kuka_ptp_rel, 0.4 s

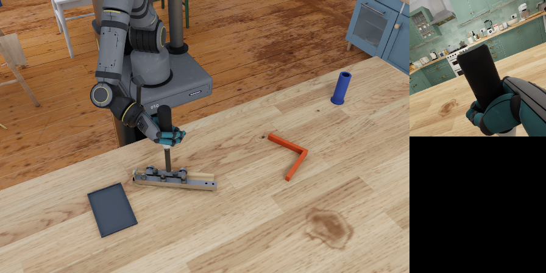R joints 40 21 0 117 91 64 -57, 496 -95 188, 31 88 -37, 94 -34 -3, 0, tips 12 39 101, 18 38 103, 4 37 102. Torso joints 464. Base. Camera 1116 -384 846, -62 36 -70, 49 87 1

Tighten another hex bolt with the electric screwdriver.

PTP_REL {A1 0.82, A2 1.91, A3 -0.56, A4 -1.98, A5 -0.77, A6 1.36, A7 0.66}
SET_thumb({thumb_x 0.9, thumb_y 1.1, thumb_z -0.1})
